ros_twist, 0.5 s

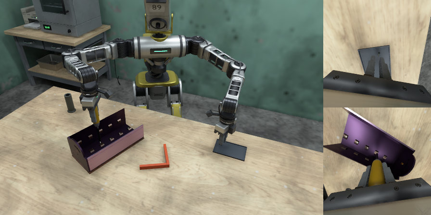R 500 -339 190, 0 0 -100, 98 -17 0, 31. L 563 246 37, 1 0 -100, -62 78 -1, 13. Base. Camera 1357 -155 824, -81 11 -58, 13 99 1

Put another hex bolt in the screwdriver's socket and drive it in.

right_twist: {linear: {x: 0.001, y: 0.000, z: -0.017}, angular: {x: 0.00, y: 0.00, z: 0.00}}
right_gripper: {position: 0.000}
left_twist: {linear: {x: 0.000, y: 0.000, z: 0.000}, angular: {x: 0.00, y: 0.00, z: 0.00}}
left_gripper: {position: 0.013}
cmd_vel: {linear: {x: 0.000, y: 0.000}, angular: {z: 0.000}}
